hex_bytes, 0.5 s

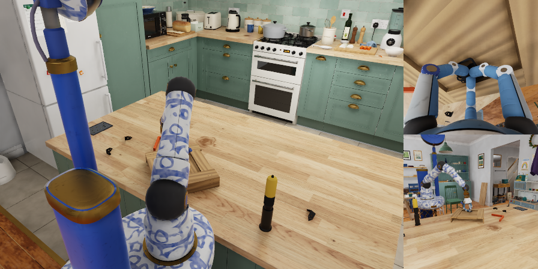R -150 816 1138, -5 99 9, -66 4 -75, 4, tips 0 -13 132, 5 3 132, -10 6 131. Base. Camera 868, 0 49 87, 100 0 0

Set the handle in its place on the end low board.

811803835800800800FFF800800800800800800800800800800800800
